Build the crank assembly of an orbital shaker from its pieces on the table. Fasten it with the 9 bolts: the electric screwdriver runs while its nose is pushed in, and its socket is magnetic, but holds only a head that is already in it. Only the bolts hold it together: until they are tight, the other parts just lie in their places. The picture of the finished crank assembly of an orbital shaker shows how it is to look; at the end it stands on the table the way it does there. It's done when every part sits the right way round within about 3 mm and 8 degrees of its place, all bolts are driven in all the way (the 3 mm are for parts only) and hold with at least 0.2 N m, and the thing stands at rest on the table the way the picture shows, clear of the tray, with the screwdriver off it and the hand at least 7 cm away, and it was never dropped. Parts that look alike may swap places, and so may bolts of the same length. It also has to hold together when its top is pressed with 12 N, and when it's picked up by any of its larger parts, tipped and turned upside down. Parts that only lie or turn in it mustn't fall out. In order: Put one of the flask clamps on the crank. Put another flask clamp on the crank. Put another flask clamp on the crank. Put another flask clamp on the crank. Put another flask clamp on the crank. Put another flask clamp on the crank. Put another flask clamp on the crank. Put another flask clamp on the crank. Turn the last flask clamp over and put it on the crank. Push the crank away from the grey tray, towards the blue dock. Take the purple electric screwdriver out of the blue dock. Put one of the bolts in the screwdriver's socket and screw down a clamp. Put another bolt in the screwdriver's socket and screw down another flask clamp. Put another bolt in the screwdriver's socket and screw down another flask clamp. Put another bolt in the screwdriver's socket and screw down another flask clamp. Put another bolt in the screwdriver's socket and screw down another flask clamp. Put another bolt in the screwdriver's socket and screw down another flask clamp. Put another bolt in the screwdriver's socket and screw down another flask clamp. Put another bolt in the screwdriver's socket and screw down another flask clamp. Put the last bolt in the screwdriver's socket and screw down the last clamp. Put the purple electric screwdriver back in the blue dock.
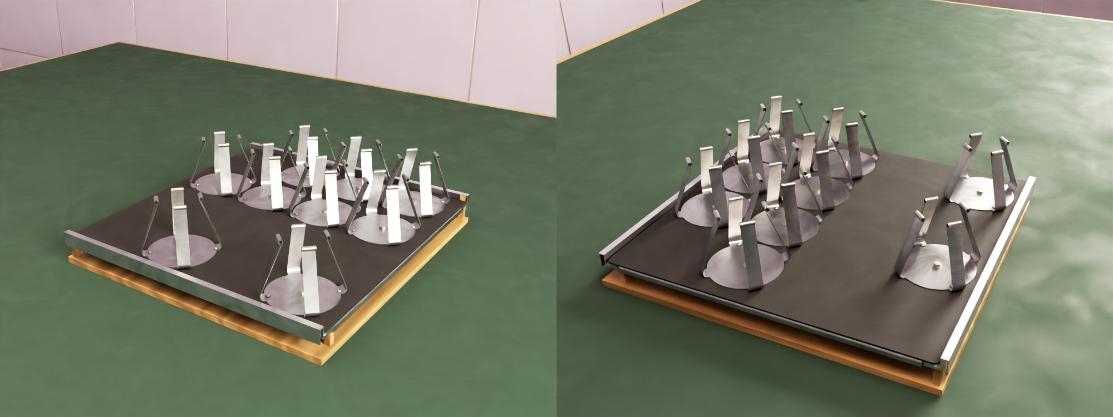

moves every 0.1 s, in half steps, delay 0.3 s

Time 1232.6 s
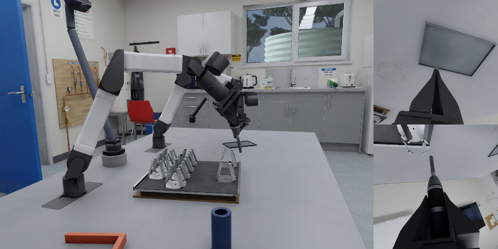C510 R543544500573563527476487596033 L560579588504598483595501531001

R490422659551474445500 L487498425452360530500
R490424642549476450500 L497492422449360533500
R492430620544480454500 L505486421445362539500
R505434587 L516476422442364543500
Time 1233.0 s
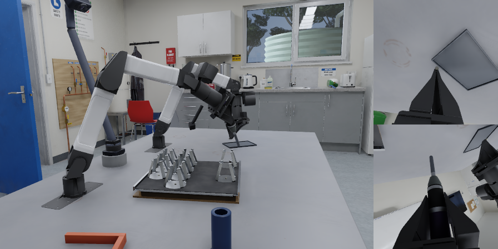C510 R542546522577547543463478590033 L554580583506595471567518572001

R518440555528496467500 L526468425440366548500
R525446531 L533458433437370553500
L538452439434374557500
L539448448433380559500
